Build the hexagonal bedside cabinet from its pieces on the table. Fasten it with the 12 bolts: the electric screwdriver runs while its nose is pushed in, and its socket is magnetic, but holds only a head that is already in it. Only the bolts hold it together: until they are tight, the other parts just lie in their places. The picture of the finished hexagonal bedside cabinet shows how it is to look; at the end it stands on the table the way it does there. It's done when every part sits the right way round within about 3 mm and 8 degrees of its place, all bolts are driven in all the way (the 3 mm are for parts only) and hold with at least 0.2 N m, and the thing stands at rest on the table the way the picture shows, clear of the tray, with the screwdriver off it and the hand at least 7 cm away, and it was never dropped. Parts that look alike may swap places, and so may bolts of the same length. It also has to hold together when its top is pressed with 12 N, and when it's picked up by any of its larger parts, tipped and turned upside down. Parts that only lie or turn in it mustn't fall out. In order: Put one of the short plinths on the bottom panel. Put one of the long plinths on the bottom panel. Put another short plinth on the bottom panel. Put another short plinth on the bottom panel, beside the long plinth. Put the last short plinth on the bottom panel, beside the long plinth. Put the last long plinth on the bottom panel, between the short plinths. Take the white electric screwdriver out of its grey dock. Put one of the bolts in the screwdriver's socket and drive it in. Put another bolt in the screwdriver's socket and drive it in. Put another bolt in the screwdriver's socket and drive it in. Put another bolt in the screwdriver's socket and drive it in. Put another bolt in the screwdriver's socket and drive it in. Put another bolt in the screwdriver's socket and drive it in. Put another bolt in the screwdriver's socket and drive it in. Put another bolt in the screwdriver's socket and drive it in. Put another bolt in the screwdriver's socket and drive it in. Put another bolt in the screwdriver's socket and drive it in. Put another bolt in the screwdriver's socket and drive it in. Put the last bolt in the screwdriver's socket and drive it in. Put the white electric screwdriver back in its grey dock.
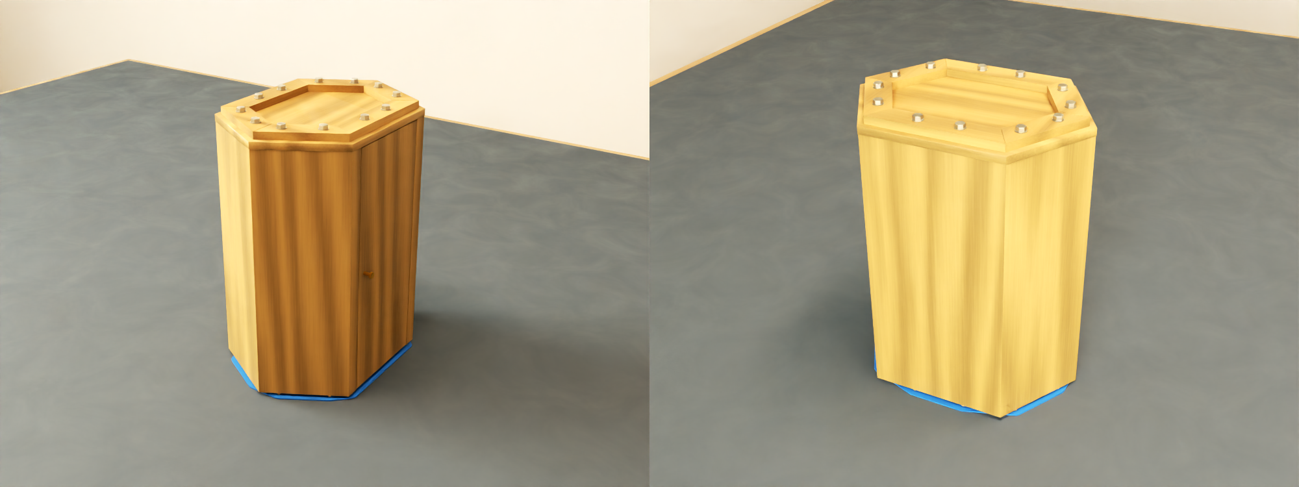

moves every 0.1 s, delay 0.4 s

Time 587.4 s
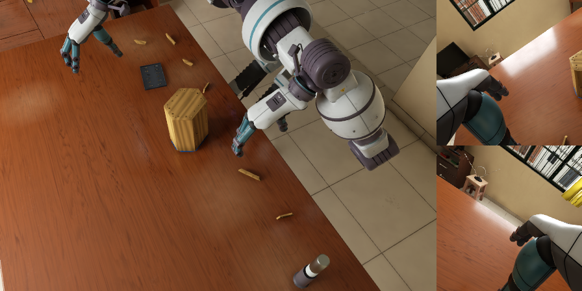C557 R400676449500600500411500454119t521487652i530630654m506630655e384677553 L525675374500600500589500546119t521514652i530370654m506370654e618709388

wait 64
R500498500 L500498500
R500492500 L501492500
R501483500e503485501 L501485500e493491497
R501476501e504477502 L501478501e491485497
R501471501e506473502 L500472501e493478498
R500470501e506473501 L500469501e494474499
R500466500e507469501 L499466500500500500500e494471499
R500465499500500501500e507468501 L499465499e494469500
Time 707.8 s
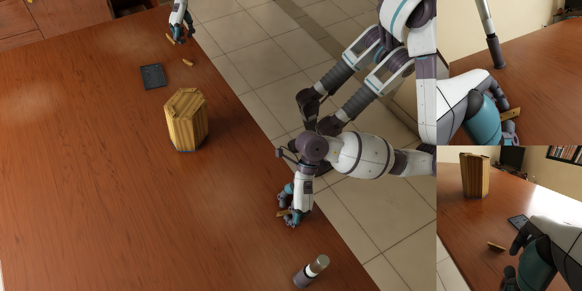C557 R462740553527594479442498418011t524536633i526581636m509554593e549691656 L552755353467594491477502597012t524464633i526419635m508446593e678725386

hold
hold
hold
hold
hold
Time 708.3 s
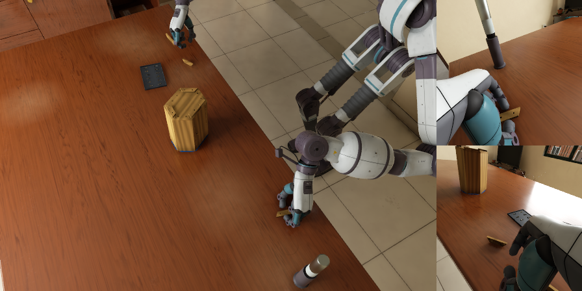C557 R462745553527594479441498419011t524536633i526581636m509554593e550692656 L552755353467594490477502597012t524464633i526419635m508446593e678725386

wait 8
L500501500t500497500i500503500
Lt500495500i500505500
Lt500501500i499500500
Lt500499499i500501499m500500499
Lt501497499i501503499m500501496
Lt501495499i501505499
Lt500496499m500500496
Lt500497499i500503499m500500496
Lm500500496
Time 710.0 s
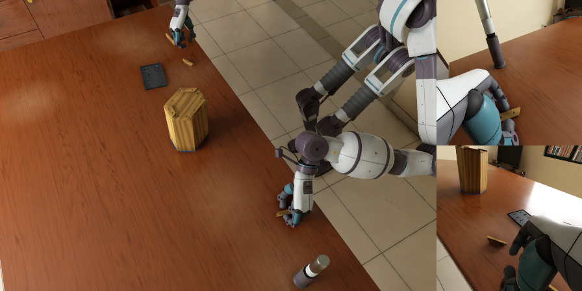C557 R462745553527594479441498419011t524536633i526581636m509554593e550692656 L552755353467594491477502597007t524461632i526422635m508446592e678725386

Lt500497499m500500496
L500501500t500496499i500504499m500500496
Lm500500496
hold
Li501504498m500499498
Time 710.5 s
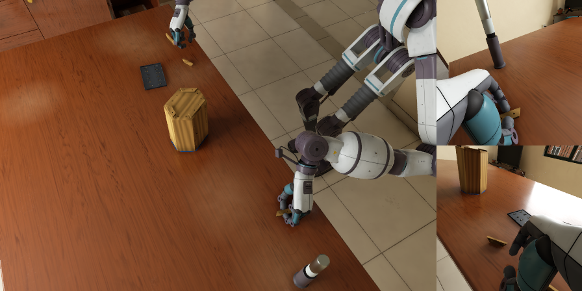C557 R462745553527594479441498419011t524536633i526581636m509554593e550692656 L552755353467594490477502597002t525458632i527425634m509446585e678725386

Lt500496499m500499498
Lm500498498
hold
L500500500
hold
hold
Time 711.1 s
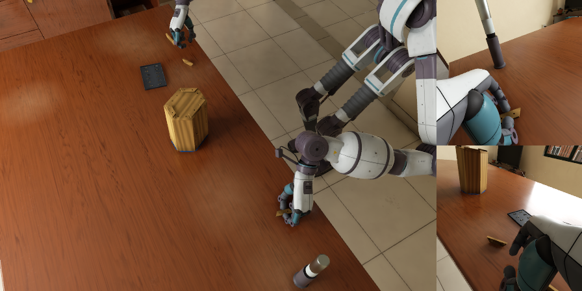C557 R462745553527594479441498419011t524536633i526581636m509554593e550692656 L552755353467594490477502597002t524458632i527426634m509445579e678725386

hold
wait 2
Le471577590
hold
Lt501495498
Li500504499
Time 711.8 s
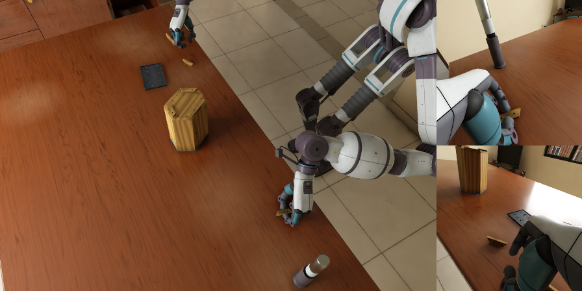C557 R462745553527594479441498419011t524536633i526581636m509554593e550692656 L552755353467594490477502597003t524458633i527426634m509444578e678725386

hold
hold
L500501499i501505498
hold
hold
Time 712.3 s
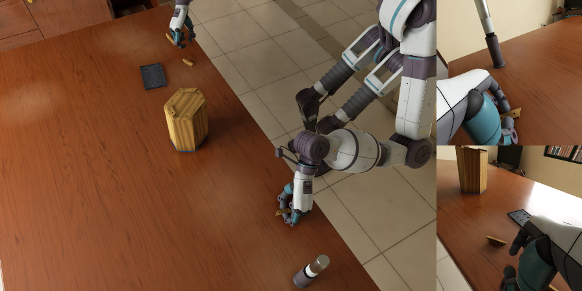C557 R462745553527594478441498419011t524536633i526581636m509554593e550692656 L552755353467594491477501597002t524457633i527426635m509444578e670744409

hold
L500499500
L500497500
L499491500
L499485500
L499476501500501500500
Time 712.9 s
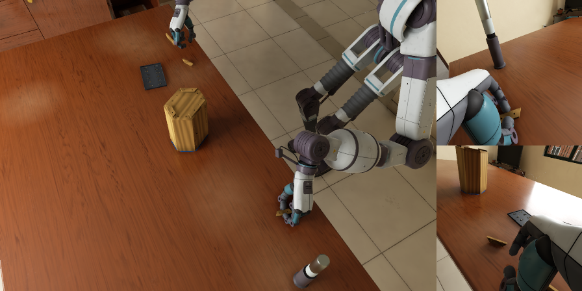C557 R462745553527594479441498419011t524536633i526581636m509554593e550692656 L552755353467594490477502597002t524457633i527426635m509444578e670744409

L499469502e492493488
L496461503501502500500
L492457506501503500500
L486453509e471491483
L482452512500502500500
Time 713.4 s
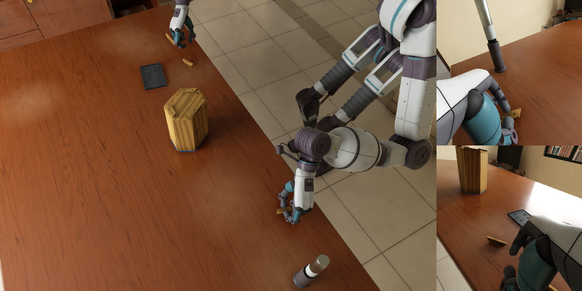C557 R462745553527594479441498419011t524536633i526581636m509554593e550692656 L552750353467594491477502597002t524457633i527426635m509444578e669743407

L478451515501503500500
L476454518501503500500e457486483
L479466516501502500500e473477473
L483479512500502500500e495463458
L488487508e510448446
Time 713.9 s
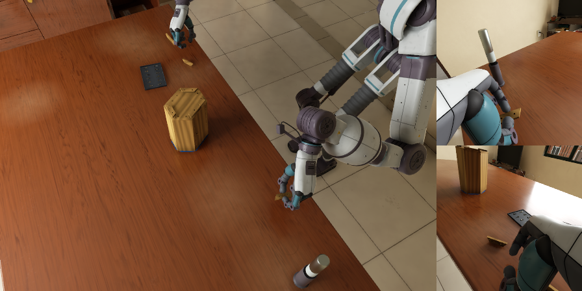C557 R462745553527594479441499419011t524536633i526581636m509554593e550692656 L547727357466594492481501598002t524457633i527426635m509444578e657739399

L490489507501501500500e509448452
L491490507502501500500e502458465
L488490509502502500500e496465474
L482486513e489460473
L476481517501502501500e479452473
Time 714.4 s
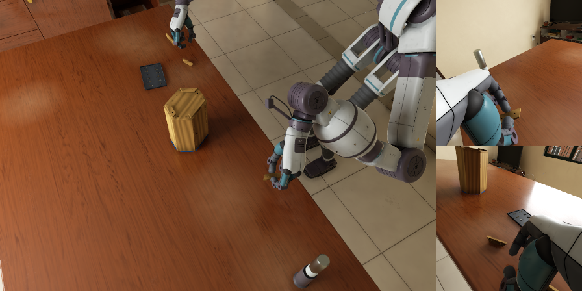C557 R462745553527594479441499419011t524536633i526581636m509554593e550692656 L537711364466594493484502599002t524457633i527426635m509444578e647724382

L471480521501503500500e472450476
L467481523502503500500e466455482
L464482525502503501500e462460489
L461485528e457466495
L457486532501503501500e453469501
